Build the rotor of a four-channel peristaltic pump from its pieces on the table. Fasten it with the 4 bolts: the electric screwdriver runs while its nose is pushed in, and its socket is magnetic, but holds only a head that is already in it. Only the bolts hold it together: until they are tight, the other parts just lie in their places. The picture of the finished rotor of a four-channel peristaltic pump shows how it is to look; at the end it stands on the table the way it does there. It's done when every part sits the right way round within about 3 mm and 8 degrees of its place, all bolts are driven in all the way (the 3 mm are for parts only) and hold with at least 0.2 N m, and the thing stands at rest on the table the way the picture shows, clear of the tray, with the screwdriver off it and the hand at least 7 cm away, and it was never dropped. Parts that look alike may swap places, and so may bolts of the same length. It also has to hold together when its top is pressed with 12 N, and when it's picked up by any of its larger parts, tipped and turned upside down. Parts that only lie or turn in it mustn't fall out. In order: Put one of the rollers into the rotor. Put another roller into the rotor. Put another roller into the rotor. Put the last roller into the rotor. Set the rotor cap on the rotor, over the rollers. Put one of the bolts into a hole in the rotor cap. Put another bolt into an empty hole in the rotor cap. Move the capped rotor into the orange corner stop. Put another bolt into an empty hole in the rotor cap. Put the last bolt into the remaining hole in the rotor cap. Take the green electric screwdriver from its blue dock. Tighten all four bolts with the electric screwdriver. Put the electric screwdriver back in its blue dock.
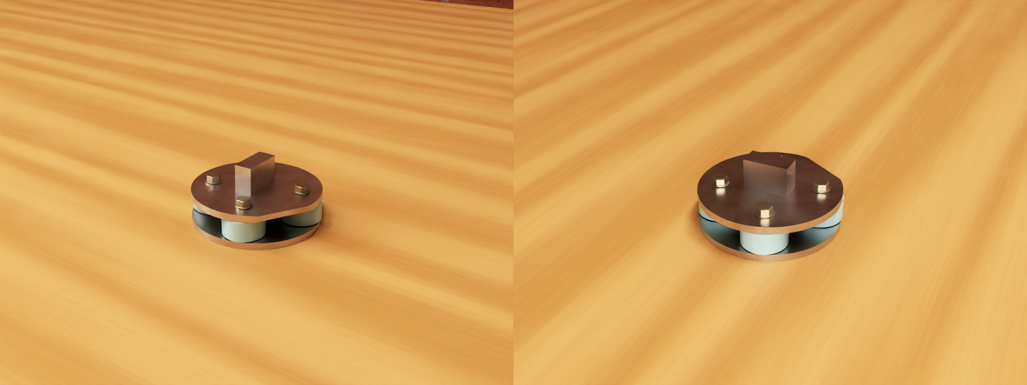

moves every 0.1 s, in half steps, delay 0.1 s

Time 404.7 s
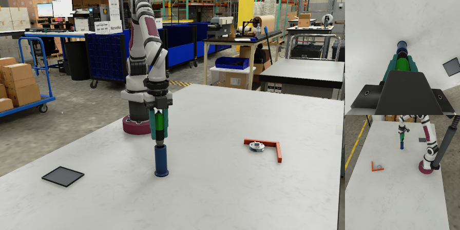C520 R485593450499600503407500463027

R501444502
R501436502
R500432500
R502430499
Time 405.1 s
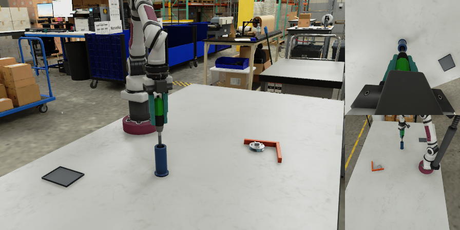C520 R485580450499600502407500463027

R516436505501498502500
R539448516500494500500
R560468526500488500500
R578490535502482499500
